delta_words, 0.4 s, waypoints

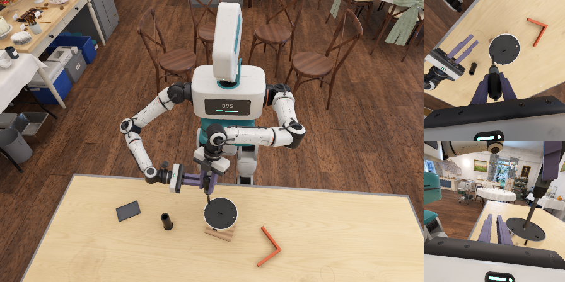R -51 1044 616, 99 12 -7, -7 0 -100, 14. L -49 916 511, -17 95 -25, 82 -1 -57, 30. Base. Camera 2026, -2 77 63, 100 3 0

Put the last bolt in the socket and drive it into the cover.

R right 0 L left 4 down 12 near 5 tipaway 0 close 30 B500500500
